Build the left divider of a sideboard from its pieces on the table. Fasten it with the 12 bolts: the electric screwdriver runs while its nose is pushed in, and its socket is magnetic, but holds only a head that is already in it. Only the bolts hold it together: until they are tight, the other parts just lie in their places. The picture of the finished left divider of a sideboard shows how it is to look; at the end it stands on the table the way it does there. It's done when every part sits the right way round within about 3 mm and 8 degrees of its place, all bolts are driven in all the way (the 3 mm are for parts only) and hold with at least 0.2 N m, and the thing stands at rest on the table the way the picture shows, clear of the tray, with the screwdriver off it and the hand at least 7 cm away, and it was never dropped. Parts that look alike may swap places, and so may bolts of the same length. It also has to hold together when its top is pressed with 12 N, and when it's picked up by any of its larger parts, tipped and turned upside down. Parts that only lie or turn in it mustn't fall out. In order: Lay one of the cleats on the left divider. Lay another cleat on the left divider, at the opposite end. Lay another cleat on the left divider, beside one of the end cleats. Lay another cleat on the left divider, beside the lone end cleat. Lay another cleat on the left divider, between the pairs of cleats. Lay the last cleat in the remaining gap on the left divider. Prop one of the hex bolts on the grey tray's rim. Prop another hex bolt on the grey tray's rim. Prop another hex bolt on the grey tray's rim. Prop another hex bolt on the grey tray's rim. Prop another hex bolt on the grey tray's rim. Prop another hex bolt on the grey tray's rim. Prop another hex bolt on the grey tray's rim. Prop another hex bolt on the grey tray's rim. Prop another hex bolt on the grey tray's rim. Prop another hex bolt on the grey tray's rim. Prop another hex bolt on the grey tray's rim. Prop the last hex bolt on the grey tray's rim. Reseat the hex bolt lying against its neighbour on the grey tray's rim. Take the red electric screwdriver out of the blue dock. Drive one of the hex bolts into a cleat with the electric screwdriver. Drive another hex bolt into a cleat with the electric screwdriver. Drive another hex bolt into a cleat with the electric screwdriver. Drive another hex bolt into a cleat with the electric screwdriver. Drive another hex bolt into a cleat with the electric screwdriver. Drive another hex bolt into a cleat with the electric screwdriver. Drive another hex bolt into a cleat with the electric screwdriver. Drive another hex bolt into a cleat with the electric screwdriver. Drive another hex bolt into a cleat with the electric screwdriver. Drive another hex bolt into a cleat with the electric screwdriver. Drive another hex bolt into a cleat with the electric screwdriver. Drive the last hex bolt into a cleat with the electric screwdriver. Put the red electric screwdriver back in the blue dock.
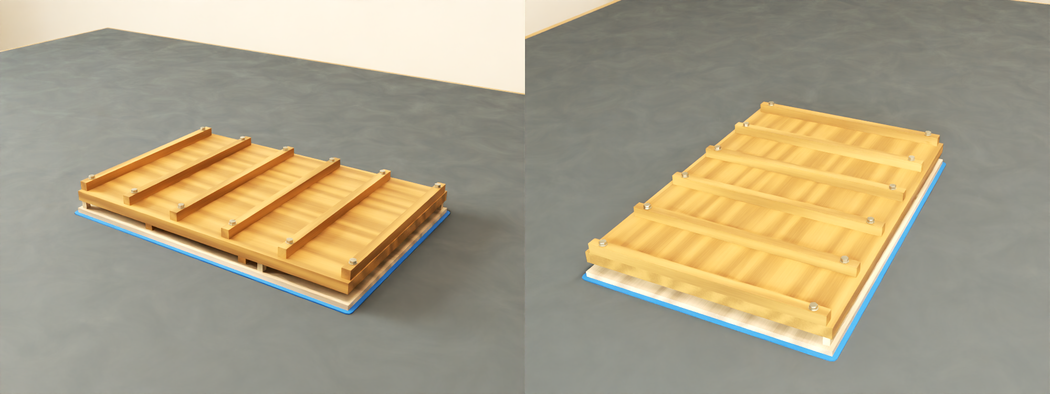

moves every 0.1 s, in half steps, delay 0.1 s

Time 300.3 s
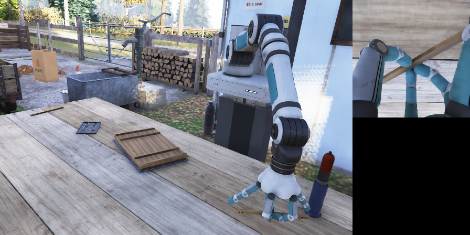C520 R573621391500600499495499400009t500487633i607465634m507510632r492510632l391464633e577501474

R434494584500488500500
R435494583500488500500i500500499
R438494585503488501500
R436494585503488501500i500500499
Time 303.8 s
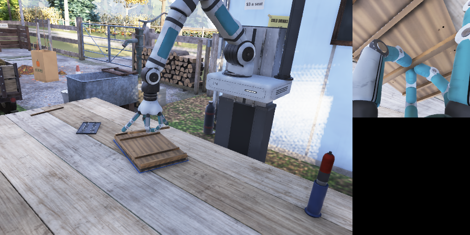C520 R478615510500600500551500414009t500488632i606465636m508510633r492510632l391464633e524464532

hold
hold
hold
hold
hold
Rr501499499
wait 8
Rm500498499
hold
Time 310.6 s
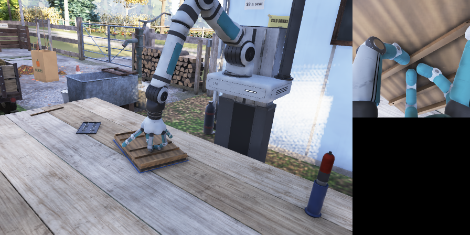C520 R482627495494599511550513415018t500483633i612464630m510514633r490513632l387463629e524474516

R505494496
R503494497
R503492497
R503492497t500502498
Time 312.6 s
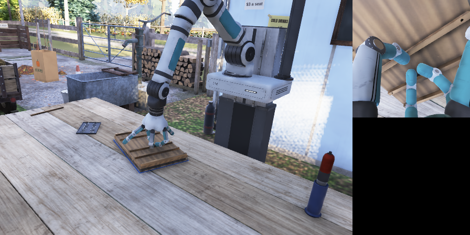C520 R483622493494599510550511414019t500482633i613463629m510514633r490514632l387463629e526471517

R478470539490500495500
R478472539490500495500
R480476534492500494500
R484482529494500494500
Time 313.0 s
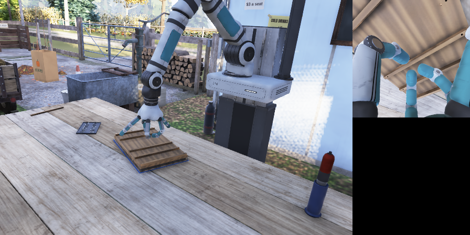C520 R479616501498600502551503414021t500481633i613463629m511515633r489515632l387463629e526466525

R493490515495500498500
R498496505
hold
hold
hold
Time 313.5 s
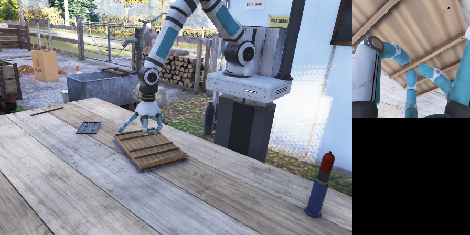C520 R477614503500600500551500414022t500481633i613463629m511515633r489515632l387463629e525465529

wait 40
R501480502500502500500
R496454501500506500500
R477448508500528500500
R453462518500560500500
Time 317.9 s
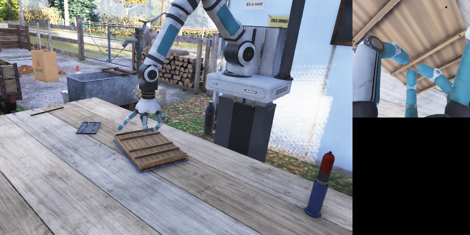C520 R476609503500600500549500413022t500481633i613463629m511515633r489515632l387463629e527462530

R433482525500582500500
R427500527500590500500
R427510527500592500500
R427512527500592500500
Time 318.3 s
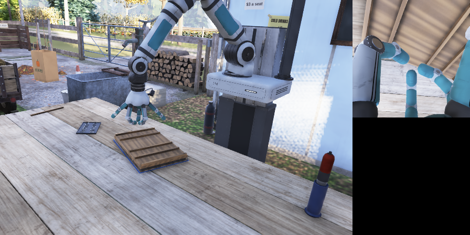C520 R463605508500600500495500400022t500481633i613463629m511515633r489515632l387463629e524464534

R426512525500592500500
R426512525500592500500
R426512525500592500500
R426510525501592502500
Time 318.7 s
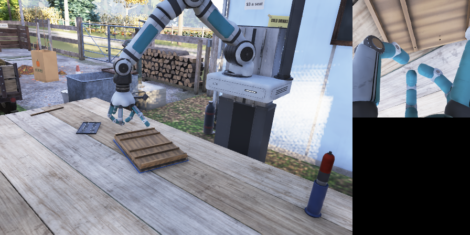C520 R447608513501600500431500427022t500481633i613463629m511515633r489515632l387463629e514473536

R428510525501592502500
R428512525501592502500
R428512525501592502500
R428512525501592502500
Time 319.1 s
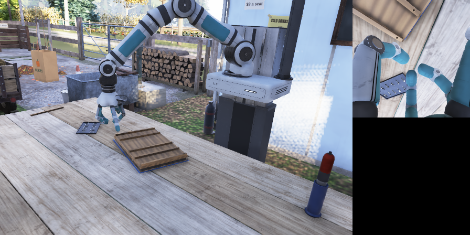C520 R430611518501600500401501489022t500481633i613463629m511515633r489515632l387463629e506483539

R438510521499582503500
R449508517499568503500
R468504513500544500500
R489500506500518500500
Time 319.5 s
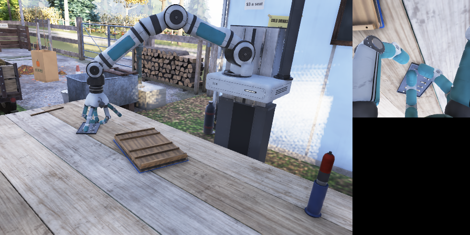C520 R416614523500600499413500549022t500481633i613463629m511515633r489515632l387463629e499495541

hold
R502496499
hold
hold
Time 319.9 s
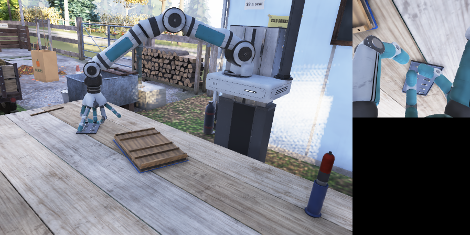C520 R414614523500600499417501556022t500481633i613463629m511515633r489515632l387463629e499497542

B500498500
B500493500
B500485500
B500476500
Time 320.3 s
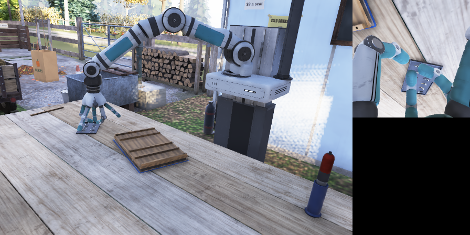C520 R413614524500600500417500556022t500481633i613463629m511515633r489515632l387463629e498497542

B500468501
B500461501
B500454500
B500448500
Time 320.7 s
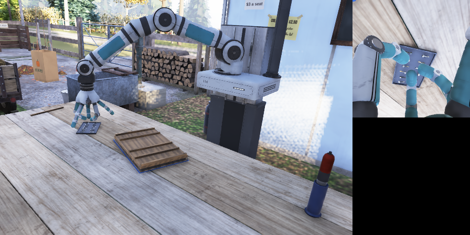C520 R402614534500600500417500556022t500481633i613463629m511515633r489515632l387463629e488497551

B500443501
B500438501
B500435500
B500433500
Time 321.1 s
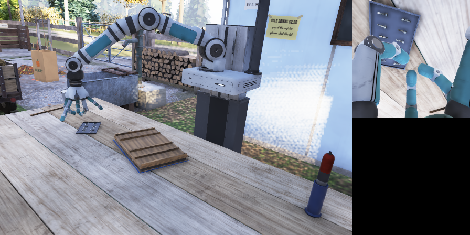C520 R385614549500600500417500555022t500481633i613463629m511515633r489515632l387463629e469497567

B501432501
B501431501
B500432500
B500435500
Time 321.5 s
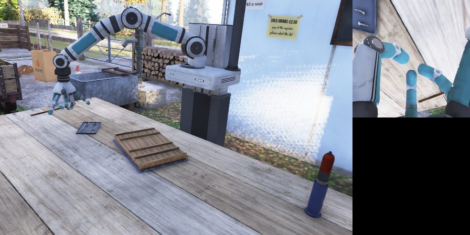C520 R359614570500600499417500555022t500481633i613463629m511515633r489515632l387463629e447497587

B500438501
B500442501
B500447500
B500453500
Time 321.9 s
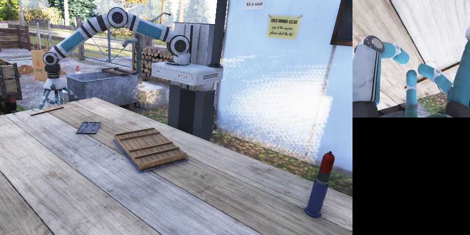C520 R339614588500600499417501555022t500481633i613463629m511515633r489515632l387463629e426497604

B500459501
B500467501
B500475500
B500483500
